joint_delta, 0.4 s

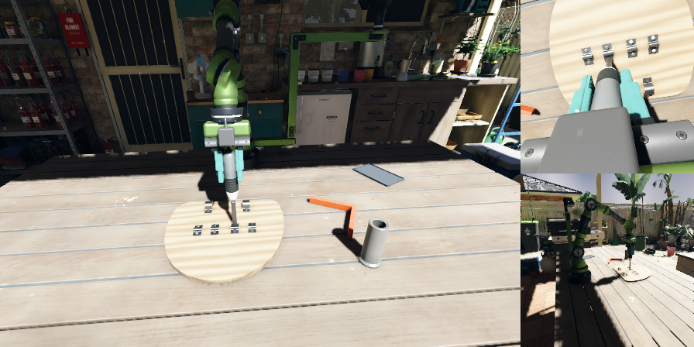R joints 3 14 2 106 -16 59 -16, 418 -9 163, 16 -1 -99, -1 -100 0, 32. Camera 906 29 422, -88 5 -47, 7 100 -2

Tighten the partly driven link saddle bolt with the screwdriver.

R505492505497500512466469
